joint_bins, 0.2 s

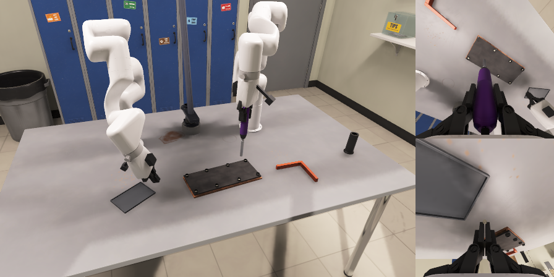R joints 46 -2 -46 152 42 36 -94, 402 -268 56, 0 42 -91, -85 48 22, 2. L joints 32 -10 1 116 0 74 70, 422 101 300, 1 0 -100, 61 -79 1, 30. Camera 1318 -363 816, -80 28 -54, 32 95 2

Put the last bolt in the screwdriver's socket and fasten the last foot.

131 133 133 123 141 133 153 0 128 128 128 128 128 128 128 0
